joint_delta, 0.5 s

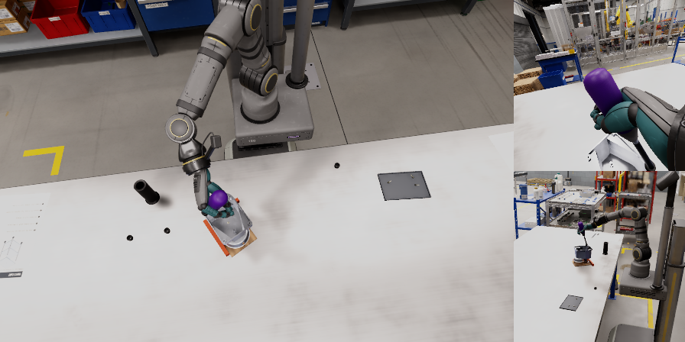R joints 43 7 11 107 68 46 -27, 529 -108 245, 35 71 -61, 88 -47 -4, 0, tips 14 45 99, 20 47 103, 4 35 100. Torso joints 431. Base. Camera 758 -41 870, -46 0 -89, 9 100 -4

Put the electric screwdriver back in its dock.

R516500493494539542495500t504525483i496484492m500495498 B500500500
